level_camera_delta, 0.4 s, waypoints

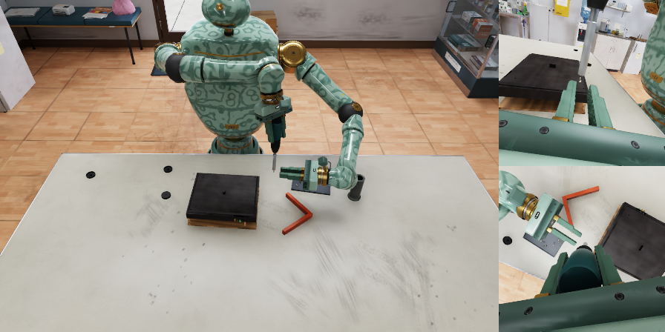R 88 705 907, 15 97 -21, -82 0 -58, 37. L 119 868 907, -98 6 19, 20 4 98, 18. Base. Camera 991, 0 68 74, 100 0 0

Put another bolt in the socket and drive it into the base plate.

R470500490500500500463 L525515515459509463494 B500500500
